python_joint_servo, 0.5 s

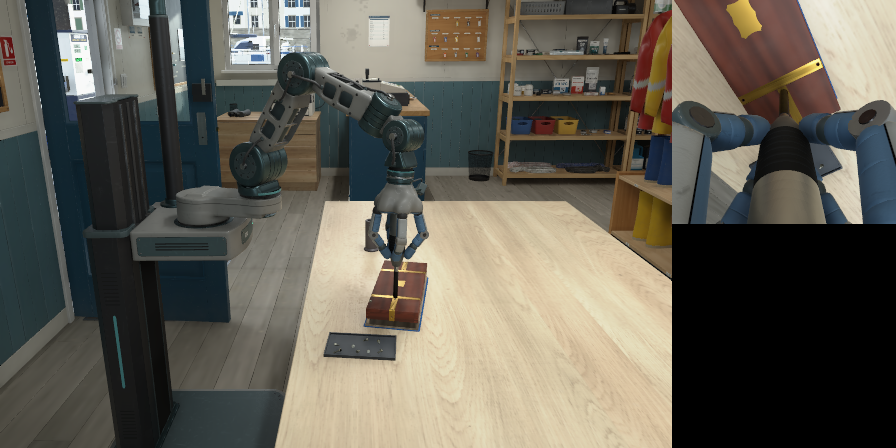R joints 14 16 25 98 9 58 46, 552 -266 925, -5 -6 -100, 12 -99 5, 25, tips 0 -27 156, 29 0 156, 0 17 157, -16 0 157. Torso joints 578. Base. Camera 430 -1495 1374, -1 95 -30, 100 1 -1
arm.servo_j([0.239, 0.283, 0.443, 1.702, 0.151, 1.007, 0.808])
arm.gripper.move(0.025)
arm.move_thumb(0.000, -0.027, 0.156)
arm.move_index(0.029, 0.000, 0.156)
arm.move_middle(0.000, 0.017, 0.157)
arm.move_ring(-0.016, 0.000, 0.157)
torso.move(0.578)
base.move(0.000, 0.000, 0.000)

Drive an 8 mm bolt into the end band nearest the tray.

arm.servo_j([0.239, 0.284, 0.453, 1.705, 0.148, 0.999, 0.811])
arm.gripper.move(0.010)
arm.move_thumb(0.001, 0.000, 0.142)
arm.move_index(-0.015, -0.010, 0.126)
arm.move_middle(0.007, -0.012, 0.136)
arm.move_ring(0.013, -0.011, 0.137)
